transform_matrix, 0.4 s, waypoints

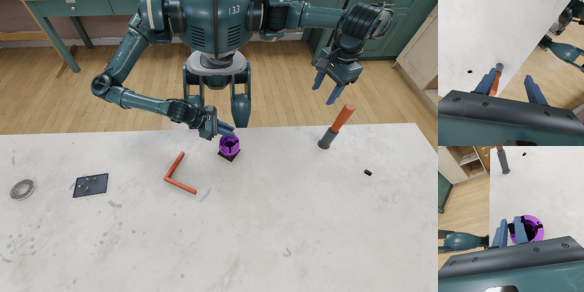R 399 45 103, -1 83 -55, 100 -1 -3, 15. L 396 322 277, -1 0 -100, -94 -34 1, 60. Base. Camera 881 -4 724, -56 0 -83, 3 100 -1
right matrix: 0.032 0.999 -0.011 0.399 0.550 -0.009 0.835 0.045 0.834 -0.033 -0.550 0.103; gripper: 0.015
left matrix: 0.342 -0.940 -0.009 0.396 -0.940 -0.342 0.003 0.322 -0.006 0.007 -1.000 0.277; gripper: 0.060
base: 0.000 0.000 0.000

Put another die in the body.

right matrix: 0.051 0.999 -0.012 0.401 0.389 -0.008 0.921 0.042 0.920 -0.052 -0.389 0.102; gripper: 0.000
